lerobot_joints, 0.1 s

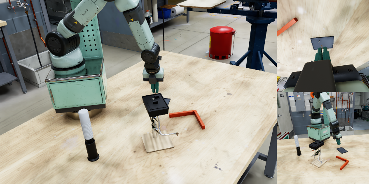R joints -61 45 18 121 6 15 83, 47 376 101, -23 7 -97, -27 -96 -1, 6. Camera 1174 269 727, -87 2 -49, 7 99 -9
{"j1.pos": -61.0, "j2.pos": 45.1, "j3.pos": 17.8, "j4.pos": 121.0, "j5.pos": 6.3, "j6.pos": 15.2, "j7.pos": 83.4, "grip.pos": 7}

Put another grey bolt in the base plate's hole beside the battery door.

{"j1.pos": -41.6, "j2.pos": 44.2, "j3.pos": 30.2, "j4.pos": 123.7, "j5.pos": 9.0, "j6.pos": 16.1, "j7.pos": 81.6, "grip.pos": 4}
